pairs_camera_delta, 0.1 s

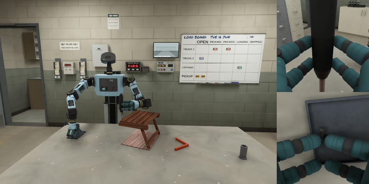R -533 379 1362, 0 98 18, 26 -17 95, 3, tips 19 -10 109, 19 10 109, -19 10 109, -19 -10 109. L -123 106 1216, -88 8 -46, -47 -15 87, 21, tips 19 19 130, 19 -18 130, -19 -19 130, -19 19 130. Base. Camera 625, 0 -98 -18

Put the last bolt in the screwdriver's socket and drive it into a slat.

R: position x=+0 y=+1 z=-1 grip=-1 thumb thumb_x=+0 thumb_y=+0 thumb_z=+0 index index_x=+0 index_y=+0 index_z=+0 middle middle_x=+0 middle_y=+0 middle_z=+0 ring ring_x=+0 ring_y=+0 ring_z=+0 | L: position x=+1 y=-36 z=-8 rotation rx=+0.3 ry=+0.1 rz=-0.1 grip=-15 thumb thumb_x=+0 thumb_y=-23 thumb_z=-10 index index_x=-1 index_y=+34 index_z=-19 middle middle_x=-1 middle_y=+34 middle_z=-19 ring ring_x=-1 ring_y=-36 ring_z=-23 | base forward=+0 left=+0 turn_left=+0.0
